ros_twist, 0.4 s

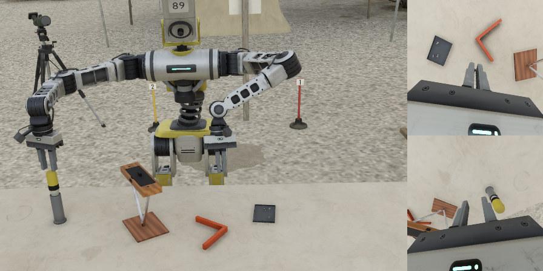R 557 -407 272, 0 0 -100, -33 -94 0, 30. L 440 156 196, 30 3 -95, 13 -99 1, 6. Base. Camera 1914 204 922, -92 -7 -38, -5 100 -4

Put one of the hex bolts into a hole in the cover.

right_twist: {linear: {x: 0.000, y: 0.000, z: 0.000}, angular: {x: 0.00, y: 0.00, z: 0.00}}
right_gripper: {position: 0.030}
left_twist: {linear: {x: 0.005, y: -0.087, z: 0.048}, angular: {x: 0.00, y: -0.23, z: -0.67}}
left_gripper: {position: 0.006}
cmd_vel: {linear: {x: 0.000, y: 0.000}, angular: {z: 0.000}}
